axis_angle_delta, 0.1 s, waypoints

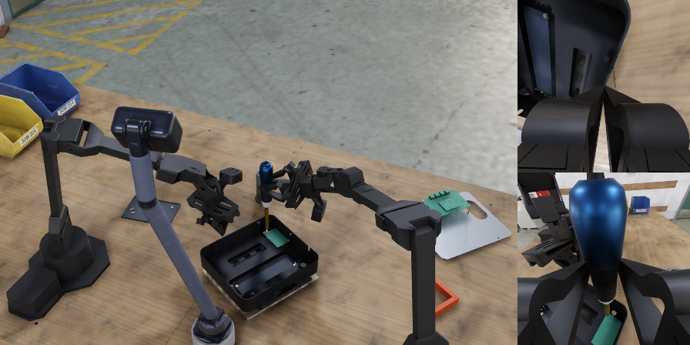R 336 17 216, -9 94 -33, 100 9 0, 29. L 249 100 100, 13 -20 -97, 25 95 -17, 0. Camera -810 -521 1282, 70 34 -63, 42 -91 -2

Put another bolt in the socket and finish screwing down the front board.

right position: 0.0 0.1 -0.4; rotation: 0.11 -0.59 -0.80 0.7; gripper: 2.4
left position: 0.0 0.1 0.0; rotation: -0.92 0.18 0.36 0.1
